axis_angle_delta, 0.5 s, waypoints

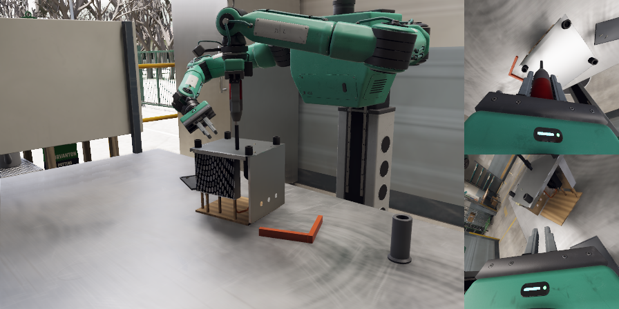R 501 -193 185, 13 89 -44, 75 -38 -55, 14. L 620 63 302, 0 0 -100, -70 -72 0, 34. Camera 1343 864 438, -64 -73 -24, -75 67 -3

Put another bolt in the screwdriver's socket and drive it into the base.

right position: -0.2 -0.6 -2.5; rotation: -0.30 0.91 -0.29 21.3; gripper: 2.0
left position: 0.0 0.1 -0.5; rotation: -0.98 -0.02 -0.22 0.1; gripper: 2.4
